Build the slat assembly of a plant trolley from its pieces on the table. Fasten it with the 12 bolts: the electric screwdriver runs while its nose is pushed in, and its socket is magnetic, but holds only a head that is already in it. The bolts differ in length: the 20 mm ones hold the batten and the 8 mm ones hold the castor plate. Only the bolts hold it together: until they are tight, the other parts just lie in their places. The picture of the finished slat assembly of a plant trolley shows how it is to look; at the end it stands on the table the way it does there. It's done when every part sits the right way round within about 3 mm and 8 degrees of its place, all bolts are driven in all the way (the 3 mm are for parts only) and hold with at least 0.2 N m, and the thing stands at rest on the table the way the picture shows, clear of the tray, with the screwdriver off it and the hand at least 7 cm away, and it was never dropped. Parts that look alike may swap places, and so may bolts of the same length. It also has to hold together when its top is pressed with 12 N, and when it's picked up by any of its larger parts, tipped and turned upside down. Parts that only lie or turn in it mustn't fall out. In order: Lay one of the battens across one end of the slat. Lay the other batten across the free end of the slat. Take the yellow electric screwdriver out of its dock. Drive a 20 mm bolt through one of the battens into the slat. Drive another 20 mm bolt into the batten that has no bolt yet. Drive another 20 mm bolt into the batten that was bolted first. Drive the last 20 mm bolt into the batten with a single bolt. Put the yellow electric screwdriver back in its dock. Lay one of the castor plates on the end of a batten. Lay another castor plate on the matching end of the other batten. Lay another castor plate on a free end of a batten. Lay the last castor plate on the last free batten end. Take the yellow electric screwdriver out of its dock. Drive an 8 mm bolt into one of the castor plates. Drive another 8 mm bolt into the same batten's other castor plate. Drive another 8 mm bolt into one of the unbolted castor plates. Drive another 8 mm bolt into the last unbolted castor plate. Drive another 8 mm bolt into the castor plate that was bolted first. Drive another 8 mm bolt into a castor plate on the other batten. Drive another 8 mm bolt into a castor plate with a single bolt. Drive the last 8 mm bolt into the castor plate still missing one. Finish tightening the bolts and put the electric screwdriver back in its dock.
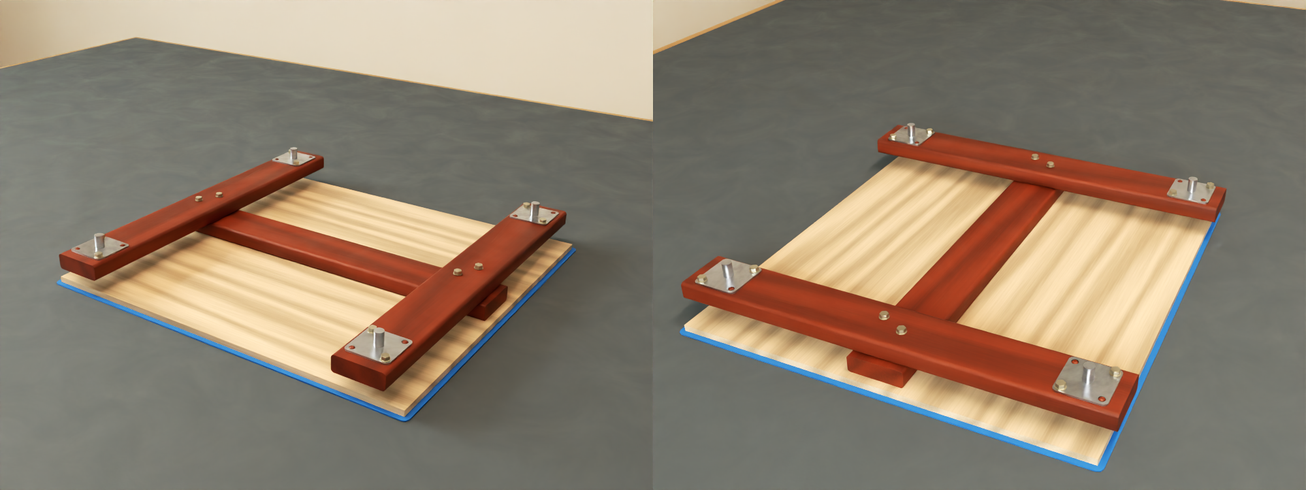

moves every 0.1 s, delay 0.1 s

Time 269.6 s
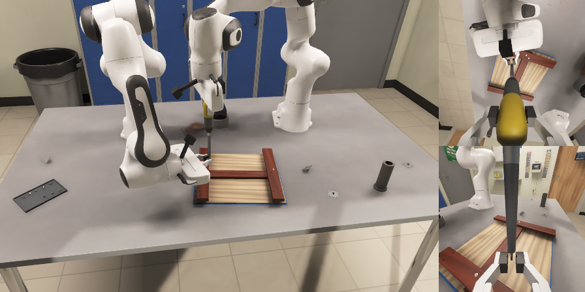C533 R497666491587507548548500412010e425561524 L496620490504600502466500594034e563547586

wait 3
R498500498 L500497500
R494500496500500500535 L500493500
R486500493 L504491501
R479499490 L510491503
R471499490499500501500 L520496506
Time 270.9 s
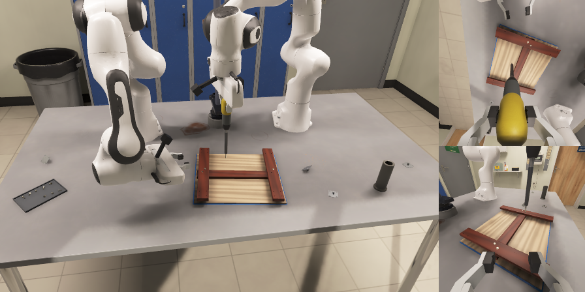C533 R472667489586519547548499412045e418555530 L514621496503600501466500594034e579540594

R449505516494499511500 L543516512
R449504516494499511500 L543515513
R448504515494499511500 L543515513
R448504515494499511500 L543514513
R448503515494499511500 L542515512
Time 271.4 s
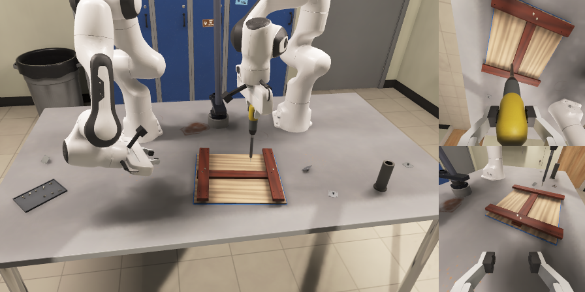C533 R448669496581538544548499413045e414549538 L535629502503600501466500594034e591537599

R449503515494499511500 L539514511e525499510
R449504515494500511500 L530515509
R449504515494499512500 L520515506
R448504515494499512500 L510514504
R449503515494499511500 L504509501
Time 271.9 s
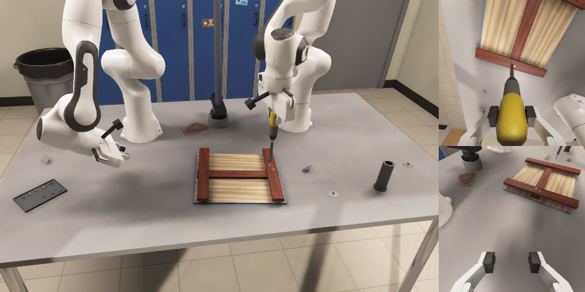C533 R421671503572557539549498413045e409544549 L552637508503600502466500594034e601537604

R449504515494500511500 L501505500
R449504514494499511500
R449504514494499511500
R449504513494499512500
R449504513494500512500
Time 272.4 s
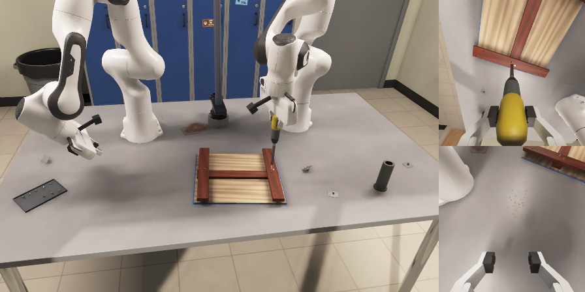C533 R391673511558576531550497413045e405541558 L553640508503600502466499594034e601537603

R449504514494500512500
R448504515494499511500
R448504514495499511500
R448504514495500512500
R448504514494500512500
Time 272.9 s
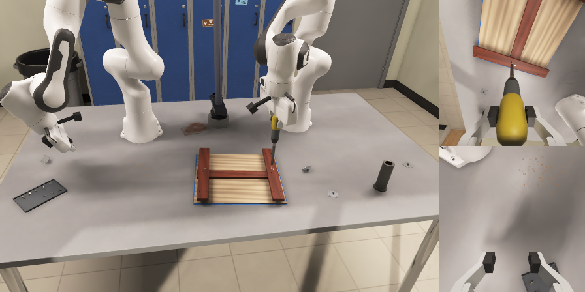C533 R363675519542588522550498414045e401540562 L553640508503600502466500594034e601537603

R448503514494499512500
R447503515494499511500
R451504514494500511500
R457507513495500510500
R469511509497500508500
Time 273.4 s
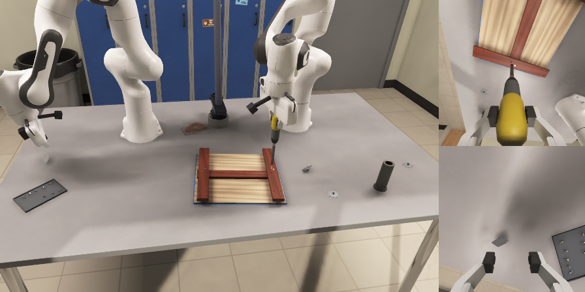C533 R337676526524596512551498414045e396542560 L553640508503600502466500594034e601537603

R481515507498500505500
R492514504
R498511502
R501506500500500501500
R501503500
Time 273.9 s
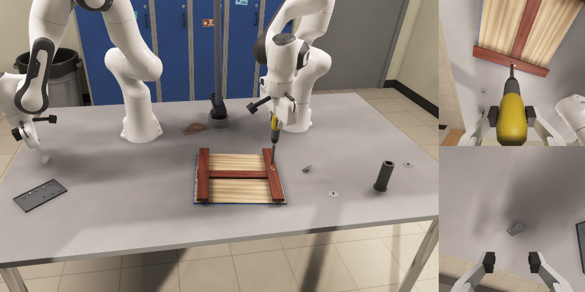C533 R330682529519598510551499414045e392545556 L553640508504600502466500594034e601537603

hold
R500500500
hold
hold
hold
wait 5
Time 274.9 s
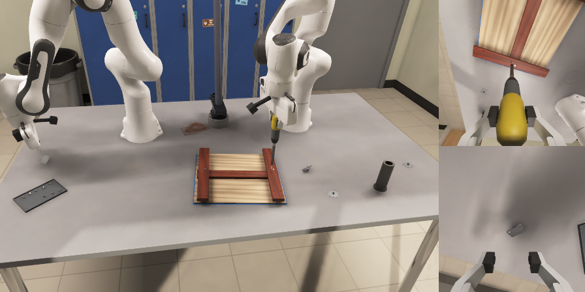C533 R330683529518598510551499414045e392545555 L553640508504600502466500594034e601537603

hold
hold
hold
hold
hold
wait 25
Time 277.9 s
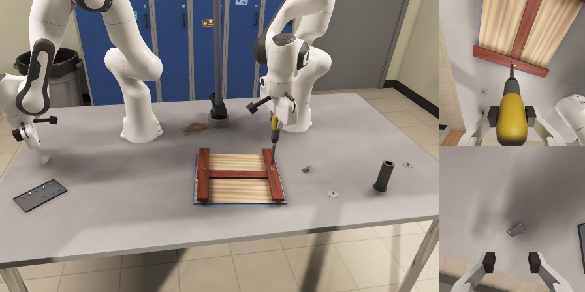C533 R330683529518598510551499414045e392545555 L553640508504600502466500594034e601537603

hold
hold
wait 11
R500501499501497499500 L501502500
R500502498502494498500 L501504499
R500505495504489496500 L501506499
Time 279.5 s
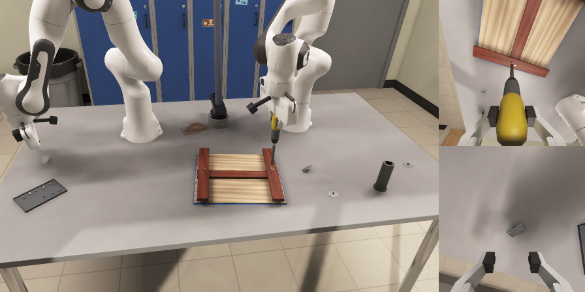C533 R330683529518598511554500416045e392545554 L554641508504600502466499594034e600537603

R500507493507484494500 L501505499
R500510492508479491500 L501505499
R500511492508478490500 L500504499
R501512495507482491500
R502511496505487493500 L500501499
